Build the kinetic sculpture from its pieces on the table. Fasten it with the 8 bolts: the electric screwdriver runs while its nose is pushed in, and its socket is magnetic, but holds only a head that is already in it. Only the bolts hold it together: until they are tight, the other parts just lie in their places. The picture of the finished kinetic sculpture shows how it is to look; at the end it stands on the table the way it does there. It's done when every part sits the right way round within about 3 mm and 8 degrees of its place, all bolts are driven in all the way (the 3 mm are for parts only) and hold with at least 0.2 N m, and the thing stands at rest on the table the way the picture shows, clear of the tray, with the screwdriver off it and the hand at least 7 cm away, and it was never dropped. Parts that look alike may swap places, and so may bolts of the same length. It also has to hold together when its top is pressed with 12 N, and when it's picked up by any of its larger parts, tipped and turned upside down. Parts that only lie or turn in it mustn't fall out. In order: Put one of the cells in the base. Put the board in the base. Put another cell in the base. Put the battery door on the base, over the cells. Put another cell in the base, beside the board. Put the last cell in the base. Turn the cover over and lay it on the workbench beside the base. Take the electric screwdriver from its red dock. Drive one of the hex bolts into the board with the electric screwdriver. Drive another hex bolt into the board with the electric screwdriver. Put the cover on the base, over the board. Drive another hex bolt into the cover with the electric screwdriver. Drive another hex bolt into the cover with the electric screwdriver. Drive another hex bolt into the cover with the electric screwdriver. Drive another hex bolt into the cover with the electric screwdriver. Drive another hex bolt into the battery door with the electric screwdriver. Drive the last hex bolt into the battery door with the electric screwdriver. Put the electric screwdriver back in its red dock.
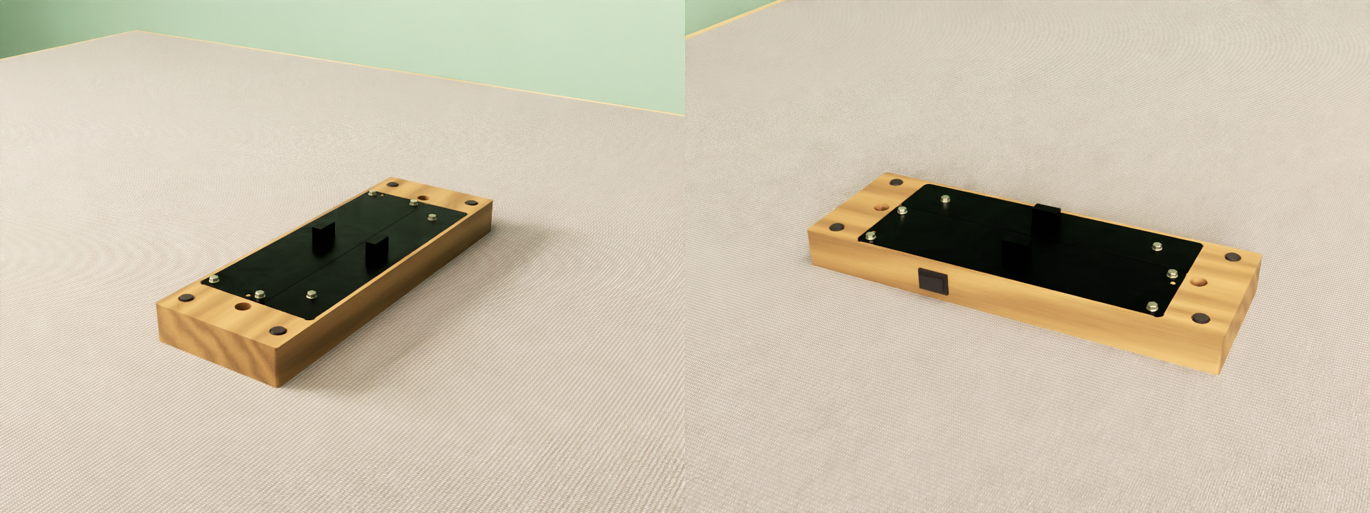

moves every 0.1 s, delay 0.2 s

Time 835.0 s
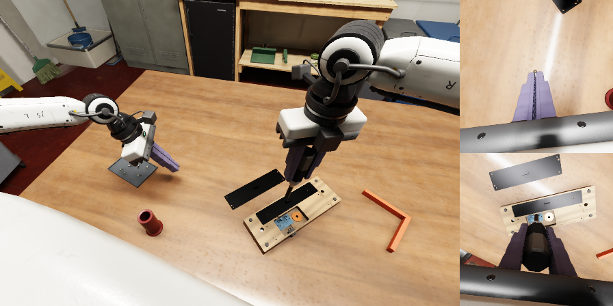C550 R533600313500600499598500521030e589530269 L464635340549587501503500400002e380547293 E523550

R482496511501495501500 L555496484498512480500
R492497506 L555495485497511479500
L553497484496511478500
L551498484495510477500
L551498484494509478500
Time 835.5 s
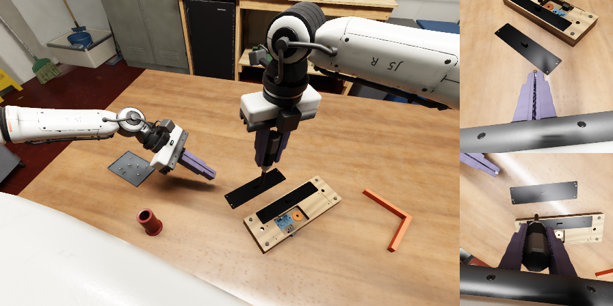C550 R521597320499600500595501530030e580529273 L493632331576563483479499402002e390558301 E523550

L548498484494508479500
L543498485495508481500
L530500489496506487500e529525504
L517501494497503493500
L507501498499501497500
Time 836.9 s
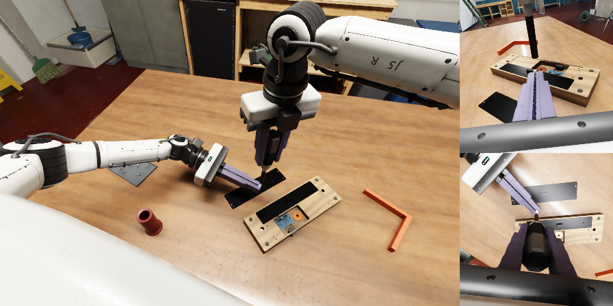C550 R522597320499600500595501530030e580529273 L522631321590524463461500408002e410579305 E523550

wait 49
R500501501
R500507502
R500511503
R500510502
R500507500
R500505499
R500503500
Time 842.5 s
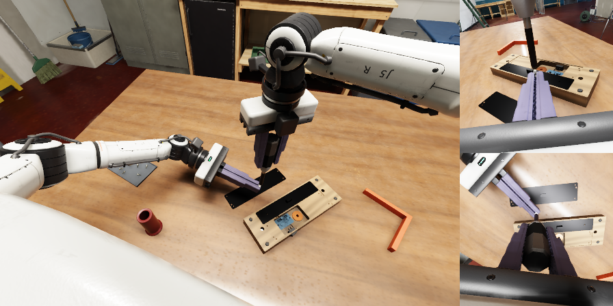C550 R522601321499600500595501530030e579531273 L522631321590524463461500408002e410579305 E523550

R500502500
R500502500
hold
R500501500
hold
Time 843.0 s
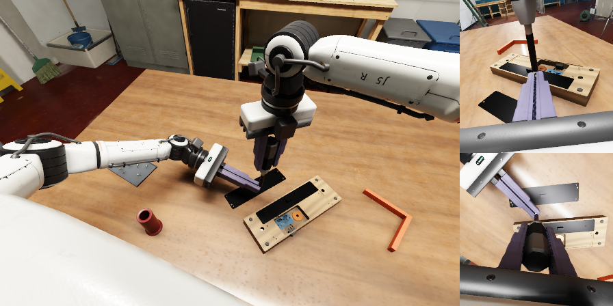C550 R522603321499600500595501530030e579532273 L522632321589524463462500408002e410579305 E523550

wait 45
R499500500
hold
R498500501
R498501501500503500500
R499501501500509500500
R499500501500516500500
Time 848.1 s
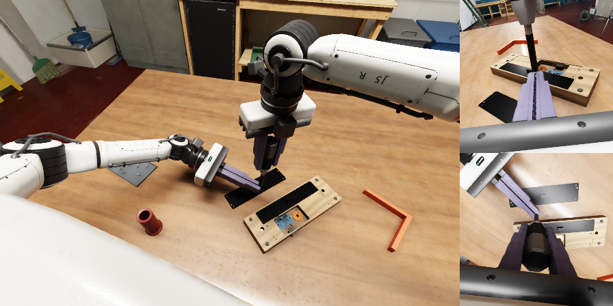C550 R521603321500600500596500529030e578532273 L522631322590524463461500408002e410579305 E523550

R499500501500522500500
R499500500501526500500
R499500500501526500500
R500499501501526501500 L500499499
R500500501500526501500
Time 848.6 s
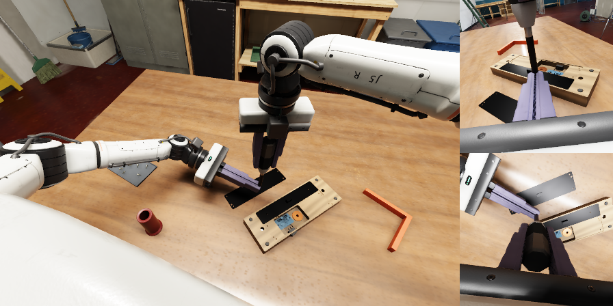C550 R521603321500600500600500493030e578531274 L522631322590524463461500408001e410579305 E523550

R500500501501526500500
R499501501501527500500
R499500501501527500500
R499500501501526500500
R499500500501526500500
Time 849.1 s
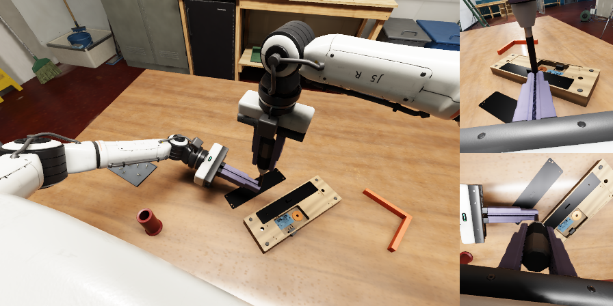C550 R521603321500600500584500446030e578531274 L522631322590524463462500408002e410579305 E523550

R499500500501526500500e499495500
R499500501501523500500
R500500501501517500500
R500500501500510500500
hold
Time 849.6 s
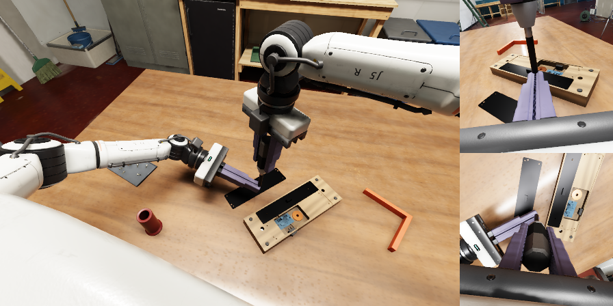C550 R520603321500600500551500414030e577529274 L521631321590524463462500408001e410579305 E523550

R500500500501498500500
R500500500501492500500
R500500500501489500500
R499500500501489500500
R499500500501492500500
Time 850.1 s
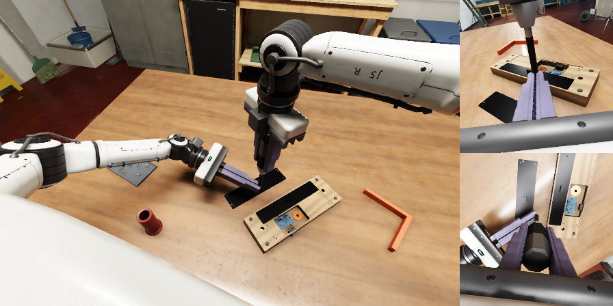C550 R520603321500600500553500415030e577529274 L522631321590524463462500408001e410579305 E523550

hold
R500500501500499501500
hold
hold
hold
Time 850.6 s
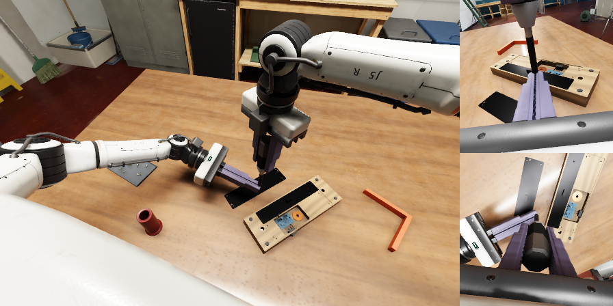C550 R520603321500600499560500420030e577530274 L521631321590524463462500408001e410579305 E523550

hold
R500500500
hold
hold
hold
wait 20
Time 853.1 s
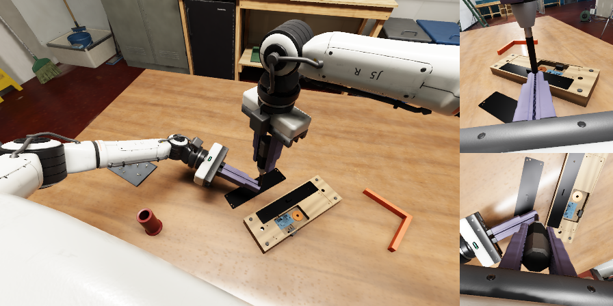C550 R520603321500600500560500420030e577529274 L522631321590524463462500408001e410579305 E523550

hold
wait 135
L500500500500500499514
L500500500500500499507
hold
hold
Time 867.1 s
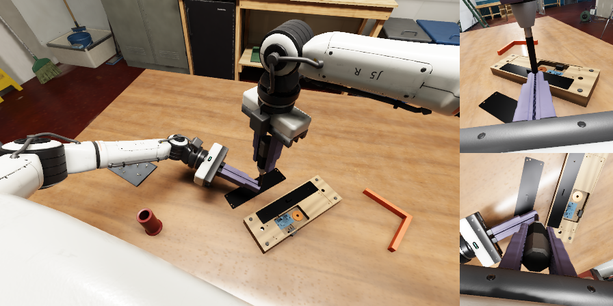C550 R520603321500600500560500420030e577529274 L521631322590523463462500408002e410579305 E523550

R501497500
R502492499
R505489494
R511492484
R517498474 L501501497501500503500
